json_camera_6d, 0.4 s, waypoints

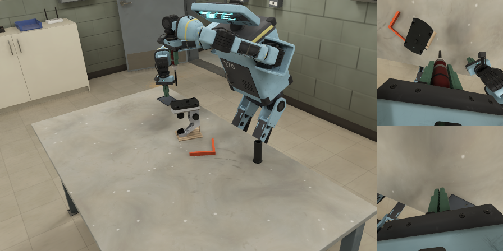R -138 -195 2190, 10 89 44, -96 -3 28, 2. L -77 -346 1869, 6 88 47, -54 -37 75, 31. Base. Camera 983, -6 -88 -48
{"right": {"position": [-0.138, -0.195, 2.190], "rotation": [-0.263, 0.447, -0.855, -0.960, -0.031, 0.279], "gripper": 0.002}, "left": {"position": [-0.077, -0.346, 1.869], "rotation": [-0.837, 0.306, -0.454, -0.544, -0.369, 0.754], "gripper": 0.031}, "base": [0.000, 0.000, 0.000]}

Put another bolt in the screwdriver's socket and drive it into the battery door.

{"right": {"position": [-0.126, -0.186, 2.135], "rotation": [-0.739, 0.317, -0.594, -0.625, 0.004, 0.780], "gripper": 0.000}, "left": {"position": [-0.077, -0.347, 1.869], "rotation": [-0.837, 0.306, -0.454, -0.543, -0.369, 0.754], "gripper": 0.021}, "base": [0.000, 0.000, 0.000]}
